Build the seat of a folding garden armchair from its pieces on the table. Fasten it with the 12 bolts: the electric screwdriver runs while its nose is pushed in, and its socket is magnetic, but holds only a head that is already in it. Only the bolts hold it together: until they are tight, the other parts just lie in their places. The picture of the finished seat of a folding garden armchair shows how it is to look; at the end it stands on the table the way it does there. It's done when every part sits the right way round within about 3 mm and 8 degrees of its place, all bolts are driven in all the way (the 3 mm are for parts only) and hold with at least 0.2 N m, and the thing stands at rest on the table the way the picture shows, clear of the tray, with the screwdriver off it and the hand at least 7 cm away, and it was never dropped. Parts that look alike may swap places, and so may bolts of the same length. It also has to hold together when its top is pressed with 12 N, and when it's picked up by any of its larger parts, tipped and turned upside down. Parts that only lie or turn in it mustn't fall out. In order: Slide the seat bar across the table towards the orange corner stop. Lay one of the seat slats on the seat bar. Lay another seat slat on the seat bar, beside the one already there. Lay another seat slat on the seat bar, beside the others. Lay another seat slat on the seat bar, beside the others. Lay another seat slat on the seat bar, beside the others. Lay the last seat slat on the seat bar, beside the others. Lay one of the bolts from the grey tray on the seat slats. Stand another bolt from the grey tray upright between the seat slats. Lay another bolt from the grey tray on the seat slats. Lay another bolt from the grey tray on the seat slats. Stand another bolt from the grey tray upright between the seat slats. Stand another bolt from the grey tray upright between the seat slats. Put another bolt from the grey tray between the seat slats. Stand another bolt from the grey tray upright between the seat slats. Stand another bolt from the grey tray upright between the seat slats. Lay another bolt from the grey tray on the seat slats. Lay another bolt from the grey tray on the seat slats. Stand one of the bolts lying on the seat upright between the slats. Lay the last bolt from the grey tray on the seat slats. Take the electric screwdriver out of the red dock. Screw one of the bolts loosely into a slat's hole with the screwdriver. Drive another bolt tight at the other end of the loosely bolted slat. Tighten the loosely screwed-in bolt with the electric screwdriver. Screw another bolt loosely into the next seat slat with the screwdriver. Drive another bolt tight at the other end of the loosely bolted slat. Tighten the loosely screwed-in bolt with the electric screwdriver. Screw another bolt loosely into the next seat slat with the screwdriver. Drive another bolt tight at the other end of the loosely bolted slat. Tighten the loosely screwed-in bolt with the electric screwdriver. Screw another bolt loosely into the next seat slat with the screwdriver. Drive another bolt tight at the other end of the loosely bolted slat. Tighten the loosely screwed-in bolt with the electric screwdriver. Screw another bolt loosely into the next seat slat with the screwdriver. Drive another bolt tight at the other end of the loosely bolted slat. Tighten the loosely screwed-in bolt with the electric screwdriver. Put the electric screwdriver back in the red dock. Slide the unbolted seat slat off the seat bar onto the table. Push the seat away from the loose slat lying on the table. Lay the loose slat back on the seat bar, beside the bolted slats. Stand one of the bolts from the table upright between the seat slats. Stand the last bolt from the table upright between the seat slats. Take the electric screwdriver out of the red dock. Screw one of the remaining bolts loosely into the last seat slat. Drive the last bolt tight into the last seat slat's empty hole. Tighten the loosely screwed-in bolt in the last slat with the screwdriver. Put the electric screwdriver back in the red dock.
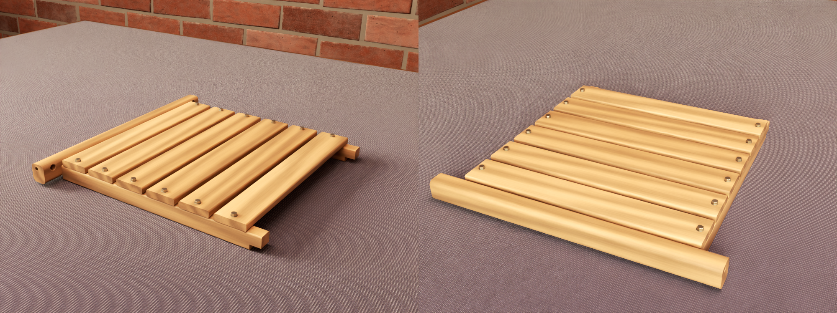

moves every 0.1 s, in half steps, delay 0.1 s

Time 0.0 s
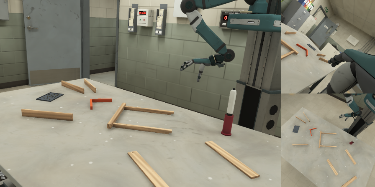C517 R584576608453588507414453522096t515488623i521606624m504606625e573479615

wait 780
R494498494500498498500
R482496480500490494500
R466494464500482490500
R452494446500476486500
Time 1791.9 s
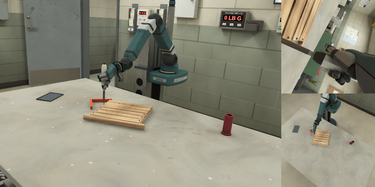C517 R449583569408533477520490403000t565596579i522532568m504534559e529503659

hold
hold
R502500500
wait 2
R502498498
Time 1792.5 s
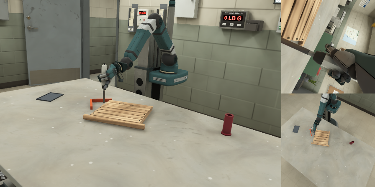C517 R449583569409533477520490403000t565596579i522532568m504534559e529503659

hold
hold
hold
hold
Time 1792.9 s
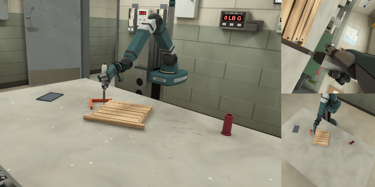C517 R449583569409533477520490403000t565596579i522532568m504534559e529503659

hold
hold
hold
hold
hold
hold
hold
hold
R500498502
hold
hold
R500498500
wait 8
R500498500
hold
hold
hold
R502498500
hold
R504498500
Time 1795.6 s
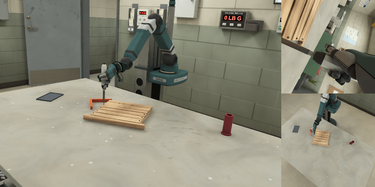C517 R449582569409533477520490403000t565596579i522532568m504534559e529503659

hold
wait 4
R500498500
hold
R498498500
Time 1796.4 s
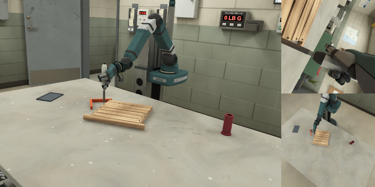C517 R449582569409533477521490403000t565596579i522532568m504534559e529503659

hold
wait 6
R502500498
hold
hold
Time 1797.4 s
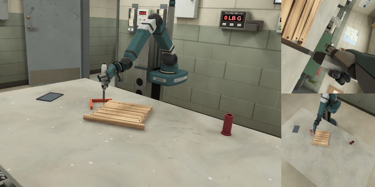C517 R449582568409533477520490403000t565596579i522532568m504534559e529503659

R502498500
hold
hold
hold
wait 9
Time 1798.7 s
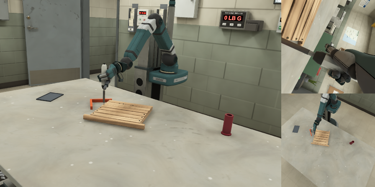C517 R449582568409533477521490403000t565596579i522532568m504534559e529503659

hold
R500500502
hold
hold
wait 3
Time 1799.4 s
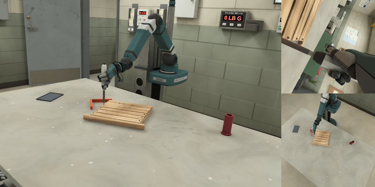C517 R449583569409533477520490403000t565596579i522532568m504534559e528503659

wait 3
R502500500
R502502500
hold
R502502500
R502502500
R502502500
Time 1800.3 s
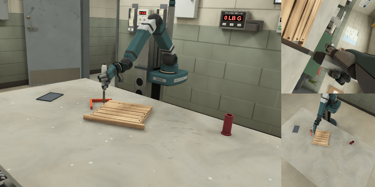C517 R449583569409533477521490403000t565596579i522532568m504534559e528503658

R500502500
hold
hold
hold
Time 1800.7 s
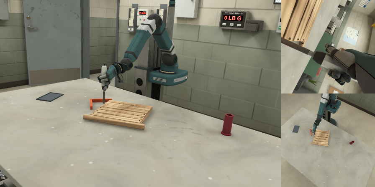C517 R449584569409533477520490403000t565596579i522532568m504534559e528504658

hold
R502498500
hold
hold
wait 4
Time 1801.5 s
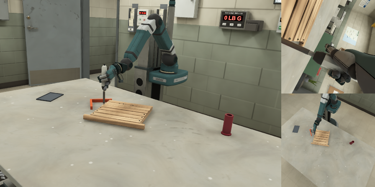C517 R449584569409533477521490403000t565596579i522532568m504534559e528504658

hold
hold
hold
hold
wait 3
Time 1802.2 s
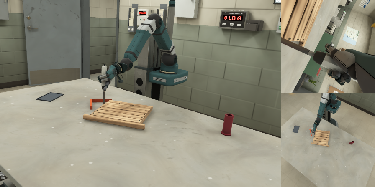C517 R449584569409533477521490403000t565596579i522532568m504534559e528504658

hold
hold
hold
hold
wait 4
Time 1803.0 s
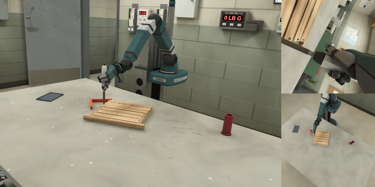C517 R449584569409533477521490403000t565596579i522532568m504534559e528504658

hold
hold
hold
hold
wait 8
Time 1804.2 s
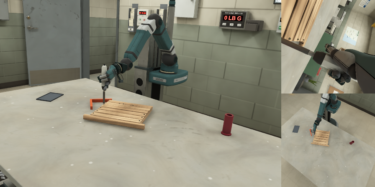C517 R449584569409533477521490403000t565596579i522532568m504534559e528504658

hold
hold
hold
hold
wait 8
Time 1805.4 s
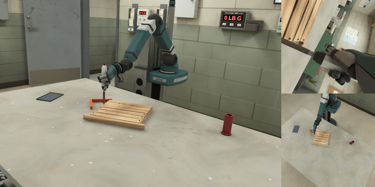C517 R449584569409533477521490403000t565596579i522532568m504534559e528504658

hold
hold
hold
hold
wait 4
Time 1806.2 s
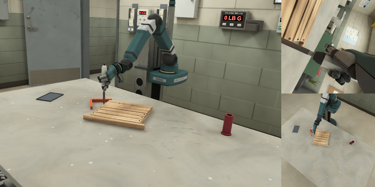C517 R449584569409533477521490403000t565596579i522532568m504534559e528504658

hold
hold
hold
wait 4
R502500500
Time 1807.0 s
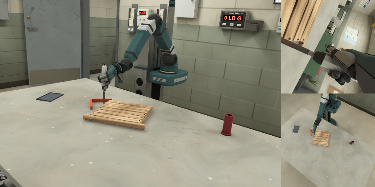C517 R449584569409533477521490403000t565596579i522532568m504534559e528504658

R502502502
R502502502
R502502502
R502502500
R502502500
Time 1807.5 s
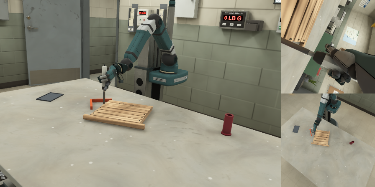C517 R449584569409533477521490403000t565596579i522532568m504534559e528504658

hold
R502500500
hold
R502502500
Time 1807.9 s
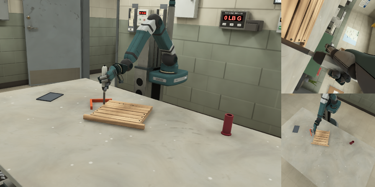C517 R449585569409533477521490403000t565596579i522532568m504534559e528504658

hold
hold
hold
hold
